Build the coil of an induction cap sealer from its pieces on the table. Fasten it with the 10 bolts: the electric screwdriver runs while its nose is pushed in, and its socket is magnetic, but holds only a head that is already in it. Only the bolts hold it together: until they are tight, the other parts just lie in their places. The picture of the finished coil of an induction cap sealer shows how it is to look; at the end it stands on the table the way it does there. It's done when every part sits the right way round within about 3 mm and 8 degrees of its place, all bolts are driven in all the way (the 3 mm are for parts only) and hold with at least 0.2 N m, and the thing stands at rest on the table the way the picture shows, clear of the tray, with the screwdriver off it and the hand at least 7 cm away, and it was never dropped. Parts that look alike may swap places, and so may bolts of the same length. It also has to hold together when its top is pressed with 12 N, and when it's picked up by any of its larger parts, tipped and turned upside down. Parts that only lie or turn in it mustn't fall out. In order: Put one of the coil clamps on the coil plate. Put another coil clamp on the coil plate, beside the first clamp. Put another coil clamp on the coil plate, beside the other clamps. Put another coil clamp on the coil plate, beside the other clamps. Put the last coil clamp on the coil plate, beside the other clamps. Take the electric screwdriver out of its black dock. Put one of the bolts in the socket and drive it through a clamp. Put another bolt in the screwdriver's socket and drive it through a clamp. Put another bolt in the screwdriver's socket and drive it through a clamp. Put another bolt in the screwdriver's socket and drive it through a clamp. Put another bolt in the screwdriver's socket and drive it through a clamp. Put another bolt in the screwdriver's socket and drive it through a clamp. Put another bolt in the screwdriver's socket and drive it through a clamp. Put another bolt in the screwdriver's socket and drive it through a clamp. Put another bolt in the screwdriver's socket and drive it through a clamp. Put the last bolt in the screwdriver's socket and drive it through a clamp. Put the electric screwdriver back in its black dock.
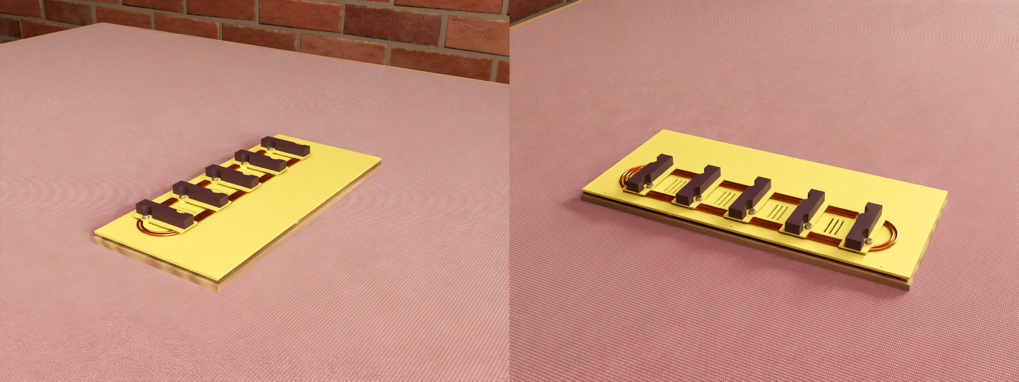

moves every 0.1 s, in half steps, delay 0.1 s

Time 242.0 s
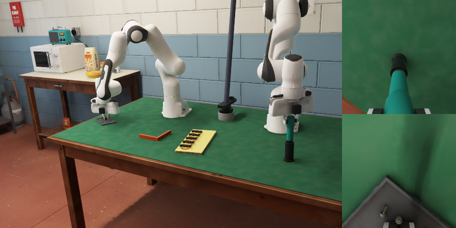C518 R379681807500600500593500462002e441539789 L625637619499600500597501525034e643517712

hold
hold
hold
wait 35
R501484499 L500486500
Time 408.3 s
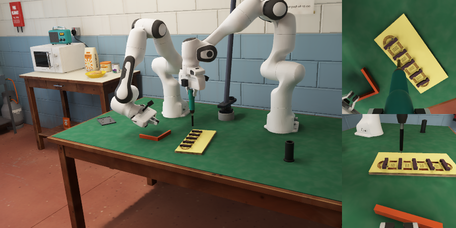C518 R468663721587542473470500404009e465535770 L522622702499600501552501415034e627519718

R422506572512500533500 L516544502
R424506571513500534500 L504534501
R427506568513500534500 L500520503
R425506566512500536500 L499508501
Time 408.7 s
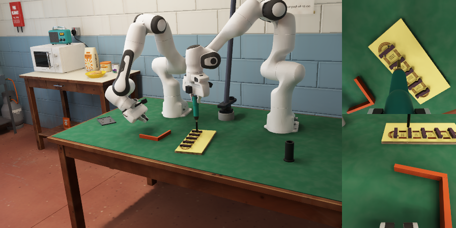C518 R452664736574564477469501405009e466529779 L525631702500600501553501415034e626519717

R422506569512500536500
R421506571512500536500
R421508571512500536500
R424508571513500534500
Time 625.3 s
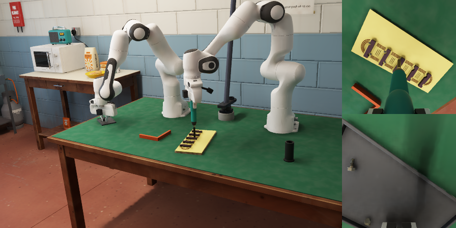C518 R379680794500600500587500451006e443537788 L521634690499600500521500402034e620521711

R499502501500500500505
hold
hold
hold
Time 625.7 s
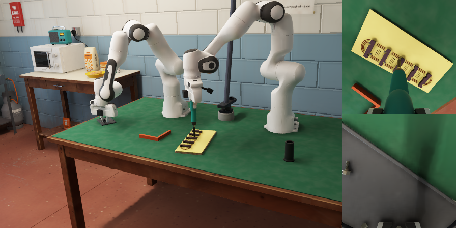C518 R379681794500600499587500451011e443538788 L521634690499600500521500402034e620521711

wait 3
R500498500
R500490497
R499482496500500500503
R493484487
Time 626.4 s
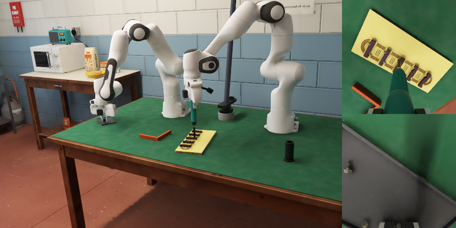C518 R379680794500600500587500451011e444537789 L521634690499600500521500402034e620521711

R489494477
R492500483501498499495
hold
hold
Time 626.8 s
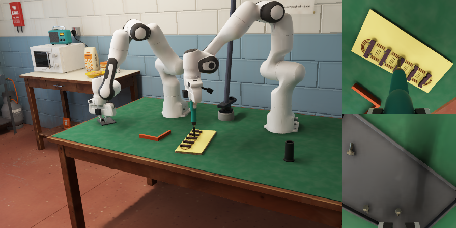C518 R377678791500600500588500452008e445537787 L521634690499600500521500402034e620521711

hold
hold
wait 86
R499500499500502500500
R497502500500504500500
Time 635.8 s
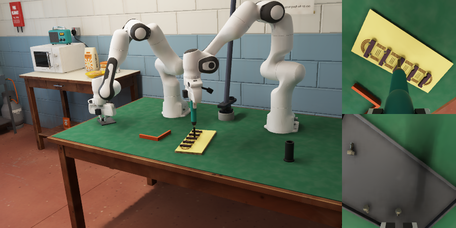C518 R377678791500600500588500452008e445537787 L521634690499600500521500402034e620521711

R499504501500506500500
R500510500499506501500
R500514500
R501512501500502500500
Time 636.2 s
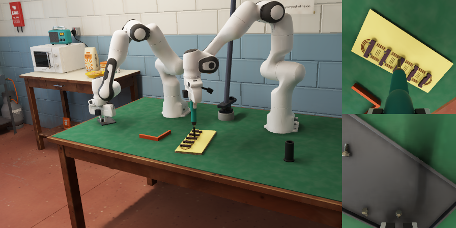C518 R377680790500600499586500448008e444538787 L521634690499600500521500402034e620521711

R499506501
R497504500
hold
hold
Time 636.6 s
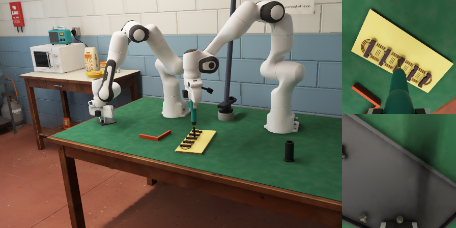C518 R377681791500600500585500448008e443539787 L521634690499600500521500402034e620521711

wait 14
R501500499500500500492
hold
R500500500
hold
hold
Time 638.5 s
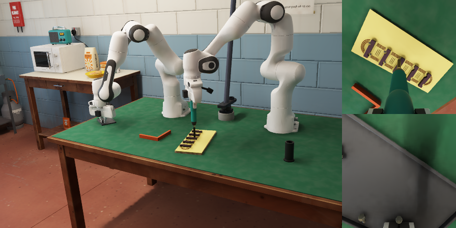C518 R377681791500600500585500448002e443539787 L521634690499600500521500402034e620521711

hold
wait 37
R500498500
R501480499
R504458499e534474501
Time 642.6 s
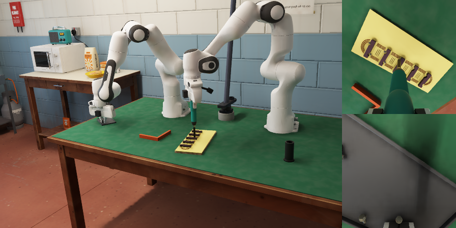C518 R377681791500600500585500448002e443539787 L521634690499600500521500402034e620521711

R517444489
R540448478
R564464466501504496500
R581484458499510490500
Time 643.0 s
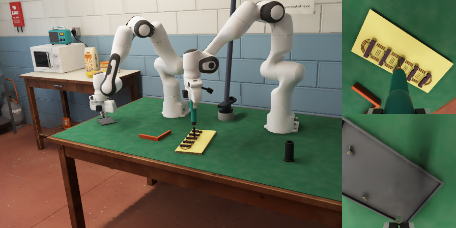C518 R381671788499600499585500448002e452531788 L521634690500600500521500402034e620521711

R591496451497514486500
R594496448498518483500
R593496449498522477500
R591496451498526474500
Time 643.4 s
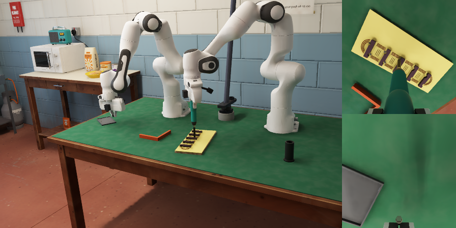C518 R400668778508600498579492439002e463526791 L521634690500600500521500402034e620521711

R591494451498526474500
R591492451499526473500
R591496451501526472500
R590500452502526473500
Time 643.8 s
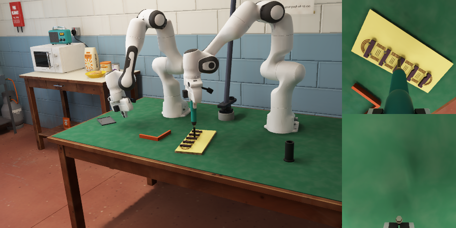C518 R420667768525597493563479425002e469523794 L521634690499600500521500402034e620521711

R590498455502524473500
R586494456503524472500
R584492455505524470500
R587492455506524472500
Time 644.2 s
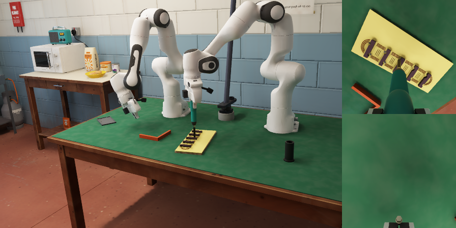C518 R439667758541590489542471414002e473522795 L521634690500600500521500402034e620521711

R591494454506524472500
R593496452508524470500
R591494454508522470500
R590492452510520471500
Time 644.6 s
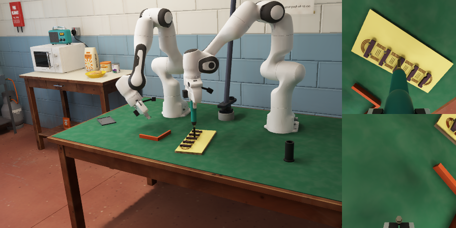C518 R458665748557581485519470407002e475522792 L521634690499600500521500402034e620521711

R589494454510520471500
R589498454510520471500
R587498455512520469500
R587500455515518469500
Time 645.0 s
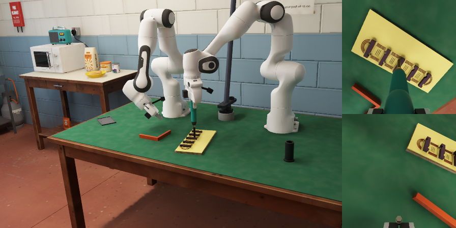C518 R478664739570569482498476403002e478523787 L521634690499600500521500402034e620521711

R590500455513516471500
R593498455513516471500 L499500499
R596494455513514473500
R596494455512512478500 L499500499
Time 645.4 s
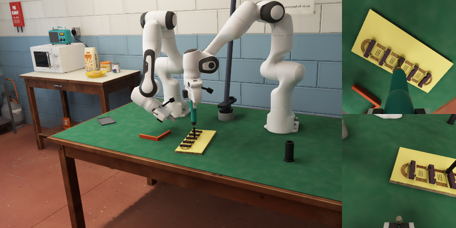C518 R495664730580557480484487402002e480526778 L521634690499600500521500402034e620521710

R593496452506508483500e529514467 L500500500
R586502454504506487500 L499502501
R566522462 L500502500
R544540474500502497500 L500504500
